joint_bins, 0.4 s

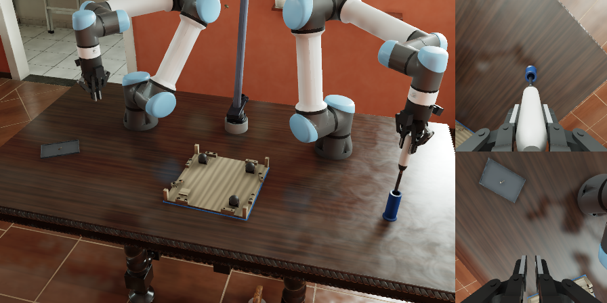R joints -35 -36 125 89 90 -95, 338 -450 276, 0 0 -100, -87 50 0, 11. L joints -50 -12 108 96 88 -98, 428 633 295, 1 -2 -100, 75 66 0, 29. Camera 1724 401 1075, -80 -20 -56, -25 97 1

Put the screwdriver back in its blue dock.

128 128 128 128 128 128 34 128 132 141 145 128 128 59
